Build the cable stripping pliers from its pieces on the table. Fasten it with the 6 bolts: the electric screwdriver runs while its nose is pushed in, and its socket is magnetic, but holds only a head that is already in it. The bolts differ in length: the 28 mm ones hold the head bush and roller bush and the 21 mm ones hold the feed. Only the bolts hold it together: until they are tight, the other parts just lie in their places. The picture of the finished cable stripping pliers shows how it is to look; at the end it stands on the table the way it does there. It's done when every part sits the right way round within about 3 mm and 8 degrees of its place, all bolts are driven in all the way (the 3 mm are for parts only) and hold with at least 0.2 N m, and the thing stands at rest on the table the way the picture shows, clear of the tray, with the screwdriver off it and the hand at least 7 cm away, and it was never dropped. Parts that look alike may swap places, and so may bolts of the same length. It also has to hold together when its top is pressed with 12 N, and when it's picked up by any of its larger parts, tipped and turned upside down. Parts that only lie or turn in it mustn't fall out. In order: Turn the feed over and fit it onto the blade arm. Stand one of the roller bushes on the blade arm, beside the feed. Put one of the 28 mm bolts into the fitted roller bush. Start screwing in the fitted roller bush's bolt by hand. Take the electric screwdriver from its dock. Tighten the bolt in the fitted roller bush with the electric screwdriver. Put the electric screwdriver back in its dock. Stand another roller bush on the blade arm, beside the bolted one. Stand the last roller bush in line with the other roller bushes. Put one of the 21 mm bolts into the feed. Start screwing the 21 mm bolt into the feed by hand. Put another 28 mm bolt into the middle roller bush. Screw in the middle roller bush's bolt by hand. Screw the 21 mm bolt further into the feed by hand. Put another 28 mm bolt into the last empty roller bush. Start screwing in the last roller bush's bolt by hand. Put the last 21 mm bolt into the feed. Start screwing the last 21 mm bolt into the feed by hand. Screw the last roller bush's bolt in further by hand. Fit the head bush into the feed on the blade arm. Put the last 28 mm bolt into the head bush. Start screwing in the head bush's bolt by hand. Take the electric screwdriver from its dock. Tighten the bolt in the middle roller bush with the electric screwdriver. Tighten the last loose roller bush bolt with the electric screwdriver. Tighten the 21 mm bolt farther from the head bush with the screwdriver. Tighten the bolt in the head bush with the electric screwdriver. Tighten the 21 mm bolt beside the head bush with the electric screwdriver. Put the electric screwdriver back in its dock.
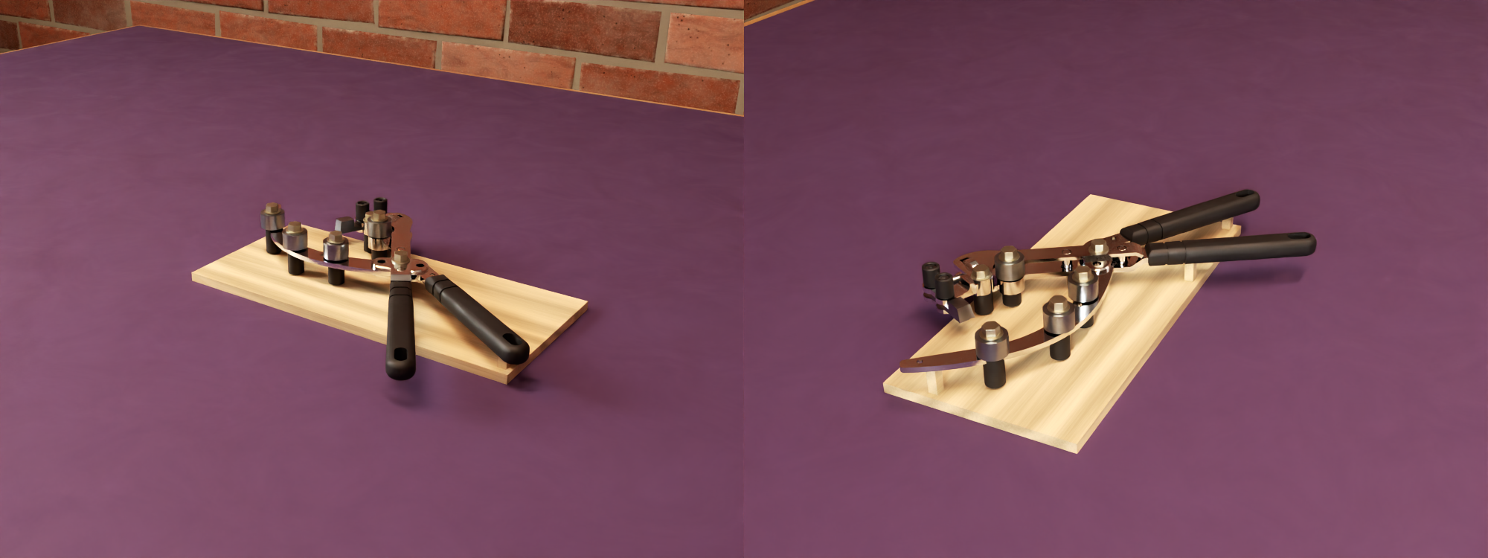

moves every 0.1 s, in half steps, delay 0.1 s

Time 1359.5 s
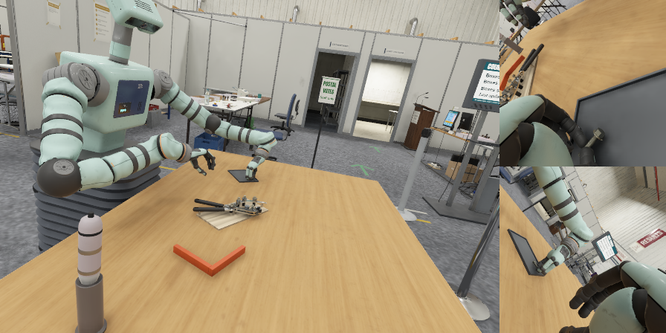C518 R475588490547584527554449566020t513523604i520555606m505556605e400573403 L516616552499600500546500589000t515468591i516455591m505463563e462566595

Lt501493496i501506496m500500497
L497500500t502490493i502509493
Li502509494m500500497
Lt501490495i502510495m500500497
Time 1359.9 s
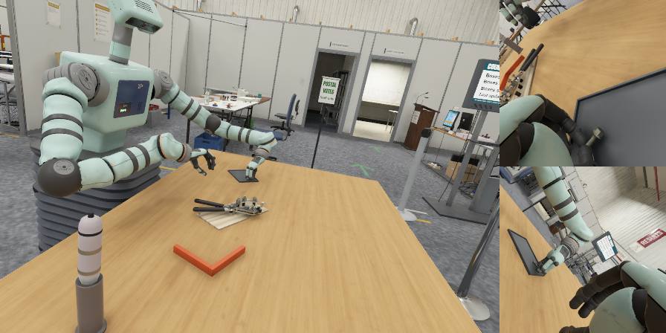C518 R475588490547584527554449566020t513523604i520555606m505556605e400573403 L516616552499600501546500589000t515466589i516455590m506463560e462566595

Lt501494498i501507497
Lt501497499i501504498m500500497
Li501504498
Lt500498500i500502499
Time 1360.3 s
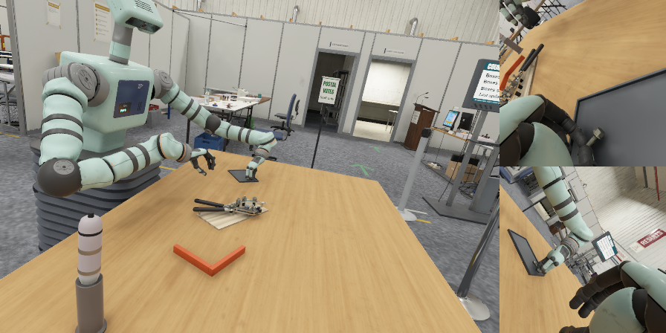C518 R475588490547584527554449566020t513523604i520555606m505556605e400573403 L516616552499600501546500589000t515467589i516455591m506463556e462566595

Lm500500501
Lt500497499i500503499
Lt501496498i501504498
Lt501495498i501505498
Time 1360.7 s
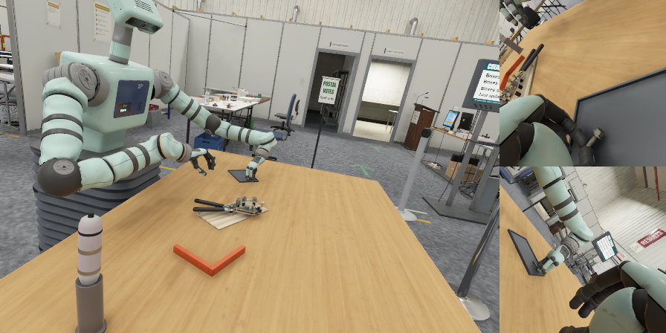C518 R475588490547584527554449566020t513523604i520555606m505556605e400573403 L516616552499600501546500589000t515467590i516455591m506463557e462566595

hold
Lt501494497i501506497m500500499
Lt501493497
Li501507496
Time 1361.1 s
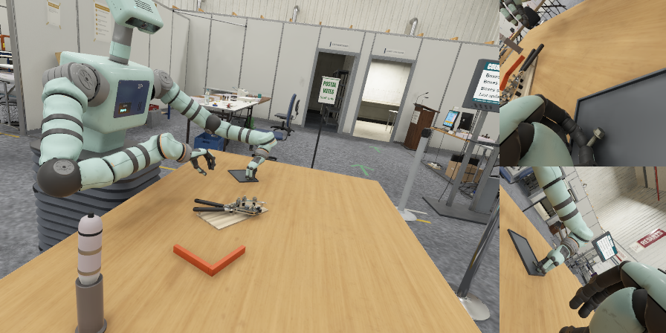C518 R475588490547584527554449566020t513523604i520555606m505556605e400573403 L516616552499600501546500589000t515467589i516455591m506463557e462566595

Lt501492497m500500499
Lt501492496i502508495m500500498
Lt501491496i502509495
Lt501491495
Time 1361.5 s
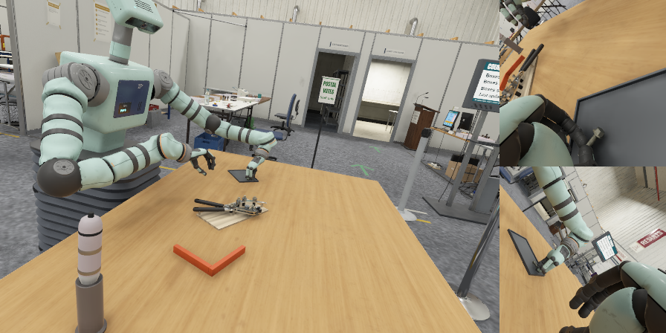C518 R475588490547584527554449566020t513523604i520555606m505556605e400573403 L516616552499600501546500589000t515467589i516455591m506463555e462566595

Li502510494m500499499
Lt501493497i502507496
Lt501497499i501505498
R499498501 Lt500498500i499503499m500501502
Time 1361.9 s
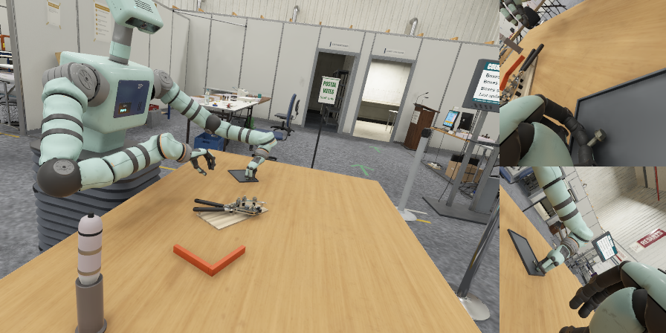C518 R475588490547584527554449566020t513523604i520555606m505556605e400573403 L516616552499600501546500589000t515466589i519456591m506462554e462566595

R499498501497500500500 L496496502i498503498m500501503
R499498504493496502500 L496490502t501498499i499503498m500501503
R499498510486490503500 L497484500m500500502
R499498513479486505500 L494474495501500501500t501496498
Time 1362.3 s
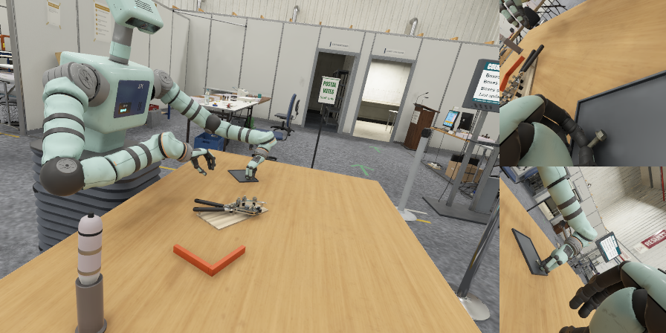C518 R475589491545586523553453571020t513523604i520555606m505556605e404571403 L516615552499600501546500589000t515467590i516455591m506463557e462566596

R499496516473484505500 L487466488503498503500t501495498i501505497
R498496517472482504500 L478466474503492506500
R498498517472482504500 L469472460502488510500t501494497i501506496m500500499
R498498517470482503500 L463476452505488513500i502507496
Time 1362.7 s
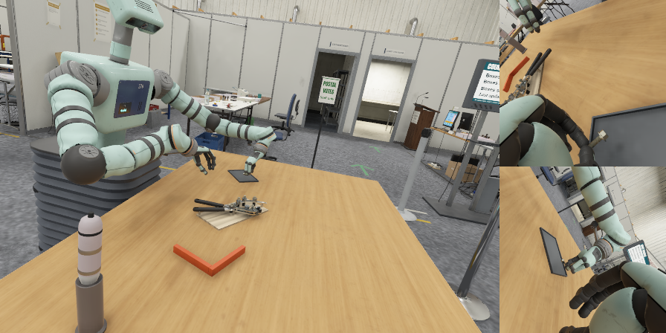C518 R475589495540591510544471585020t513523604i520555606m505556605e416562404 L511609546495600503542499591000t515467590i516455591m506463557e461565598

R496496519470480500500 L460478446506486514500t501493497
R495496517472480498500 L460478443503486514500i501508495m500500499
R496498516470482497500 L458478442503486514500t501492496i499508494
R498498517472482495500 L458476442503486514500t501491495i498509494m500499499
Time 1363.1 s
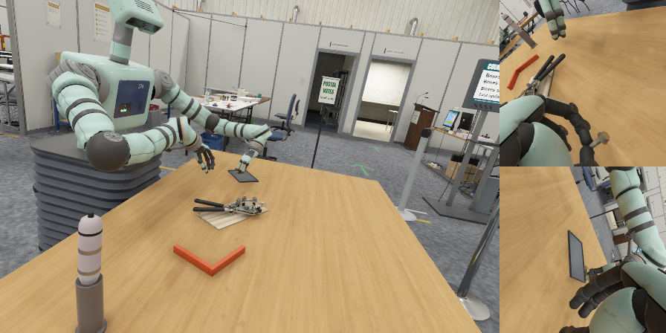C518 R474589498541591495530492595020t513523604i520555606m505556605e427554408 L503604534484599506532499595000t515467590i520456591m506463556e462565597

R496500516472482495500 L458478445503486514500t502490495m500499499
R495500517471482493500 L461480445502486515500i501510493m500500498e502508477
R495498517471482490500 L461480445501486514500t502489494
R496500516473482488500 L463480446502486513500i503511492m500500499
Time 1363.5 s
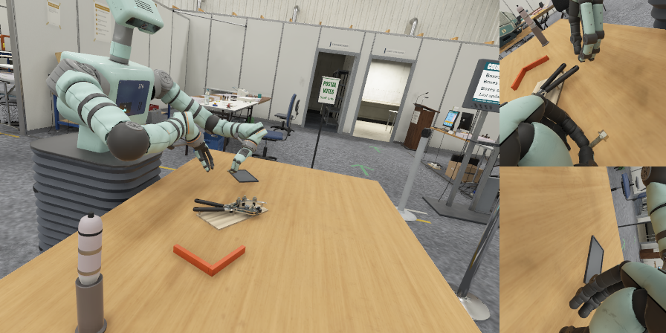C518 R474589502548585481516512598020t513523604i520555606m505556605e436549415 L494600521473596506521500598000t515467590i516455592m506463554e462566593

R496500516473482488500 L467480453502488513500t503489494m500499499
R495498517474482487500 L475484466500490508500
R495500517475482485500 L485490481500494506500
R496500516477482484500 L491496492
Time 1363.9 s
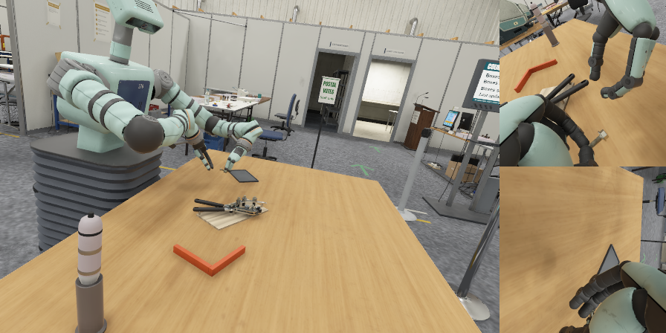C518 R474590505560575473505531595020t513523604i520555606m505556605e441545423 L488597513466594505514499599000t515467590i516455592m506462553e463566590

R496500516477482484500
R494502516477480481500
R494502516478480480500
R494502516479482478500
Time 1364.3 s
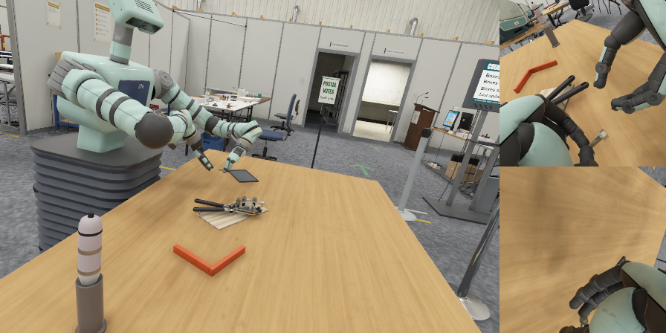C518 R474590509573562471497545589020t513523604i520555606m505556605e444544428 L488597513465594505514500599000t515467590i516455592m506462553e463566590

R495502514481482479500
R495502512482482478500 Lt502489494
R496502513482482475500
R495502514485480475500
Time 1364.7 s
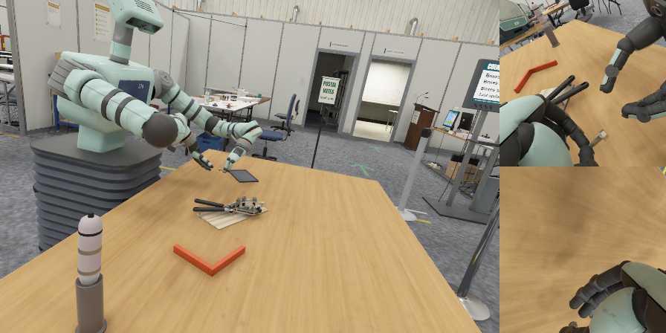C518 R474591512587541475494560580020t513523604i520555606m505556605e447545435 L488597513465594505514500599000t515467590i516455592m506462553e463566590

R495500514486480474500
R498500511488482475500
R503502508491486481500
R510504504494490486500
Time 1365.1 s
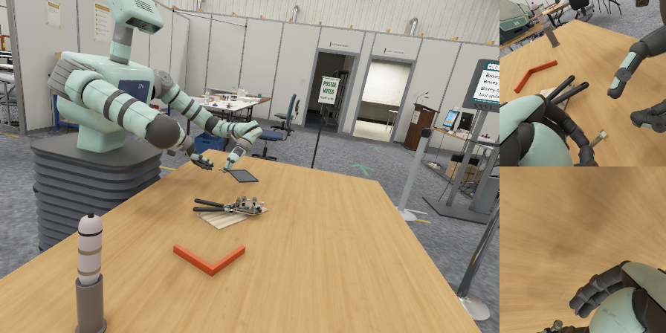C518 R474591515595525483495568574020t513523604i520555606m505556605e447547437 L488597513465594505514500599000t515467590i516455592m506462553e463566590

R517502499497494492500
R521502495
R520500496
R513498498
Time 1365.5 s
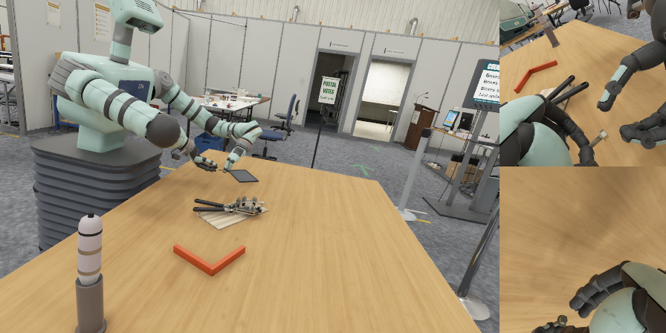C518 R478592515597519486496569572020t513523604i520555606m505556605e447546437 L488597513465594505514500599000t515467590i516455592m506462553e463566590

R504498498
hold
R497498500
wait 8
Li503512491
hold
hold
hold
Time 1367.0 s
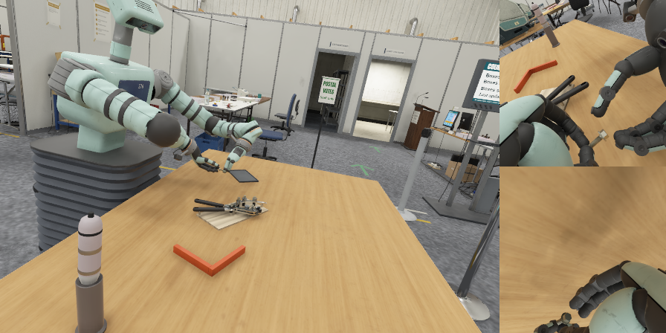C518 R479592515597519486496569572020t513523604i520555606m505556605e447545437 L488597513465594505514500599000t515467590i516455592m506462553e463566590

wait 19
Lt502490495
hold
hold
hold
hold
hold
hold
hold
hold
hold
hold
hold
hold
hold
R499498499
R501500499500498494500
R504504496500496492500
R510506495500496492500
R513504495500496492500 Lt501490495
